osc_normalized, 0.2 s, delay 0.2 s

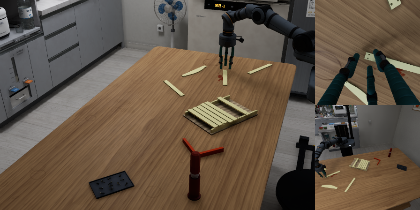R 639 -321 36, 0 0 -100, -96 28 0, 46. Base. Camera 183 1760 945, 35 -80 -49, -92 -39 -2

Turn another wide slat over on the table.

[0.003, -0.009, -0.040, 0.000, 0.000, 0.000, 0.29, 0.000, 0.000, 0.000]
